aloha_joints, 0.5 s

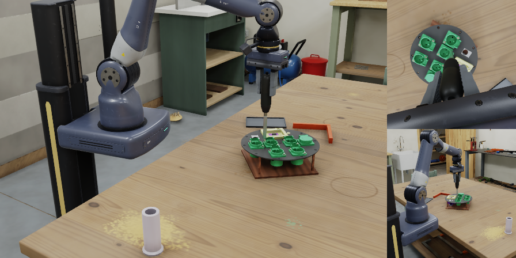R joints -6 31 77 1 72 -69, 531 55 235, 0 1 -100, -97 26 0, 31. Torso joints 467. Base. Camera 859 -1240 652, -37 85 -38, 92 39 -2
[-0.113, 0.537, 1.344, 0.009, 1.251, -1.199, 0.28, 0.467, 0.000, 0.000, 0.000]

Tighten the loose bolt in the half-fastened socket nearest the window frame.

[-0.114, 0.544, 1.349, 0.009, 1.239, -1.198, 0.00, 0.467, 0.000, 0.000, 0.000]
